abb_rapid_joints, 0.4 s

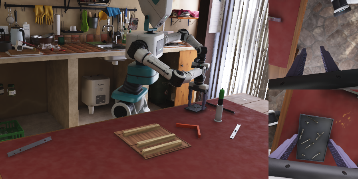R joints 64 11 -80 87 -116 93 6, 437 -3 22, 1 -1 -100, 92 -40 1, 96. L joints 108 59 -119 114 -87 74 -50, 409 282 112, 0 1 -100, -98 22 0, 43. Torso joints 343. Base. Camera 589 -1949 702, -29 91 -29, 95 31 5
T_ROB_R: MoveAbsJ [63.7,11.3,-79.7,86.9,-116.4,93.3,6.2], vmax, fine, tool0;
T_ROB_R: g_MoveTo 95.7;
T_ROB_L: MoveAbsJ [108.2,59.0,-119.1,114.5,-86.8,74.3,-49.8], vmax, fine, tool0;
T_ROB_L: g_MoveTo 43.4;
Set_torso [342.7];
Set_base [0.0,0.0,0.0];

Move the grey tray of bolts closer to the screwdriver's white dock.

T_ROB_R: MoveAbsJ [63.4,11.3,-80.0,86.6,-116.8,92.8,6.1], vmax, fine, tool0;
T_ROB_R: g_MoveTo 85.7;
T_ROB_L: MoveAbsJ [108.2,59.1,-119.2,114.6,-86.8,74.3,-49.8], vmax, fine, tool0;
Set_base [-0.1,0.0,0.0];
